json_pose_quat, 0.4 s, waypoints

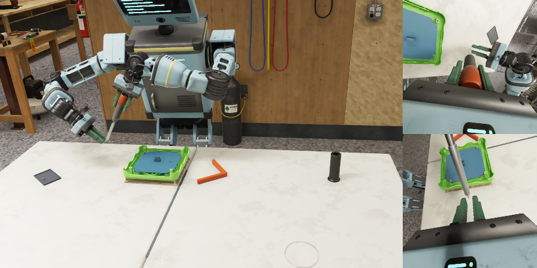R 397 -252 154, 1 73 -68, 100 -1 0, 14. L 395 -146 304, 2 -49 -87, 1 -87 49, 35. Base. Camera 1838 442 868, -89 -16 -42, -15 99 -7
{"right": {"position": [0.397, -0.252, 0.154], "rotation": [0.280, -0.650, -0.647, -0.283], "gripper": 0.014}, "left": {"position": [0.395, -0.146, 0.304], "rotation": [0.252, 0.968, 0.005, 0.008], "gripper": 0.035}, "base": [0.000, 0.000, 0.000]}

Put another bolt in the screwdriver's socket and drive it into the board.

{"right": {"position": [0.398, -0.286, 0.179], "rotation": [0.276, -0.657, -0.645, -0.276]}, "left": {"position": [0.399, -0.132, 0.324], "rotation": [0.235, 0.972, 0.005, 0.009], "gripper": 0.000}}
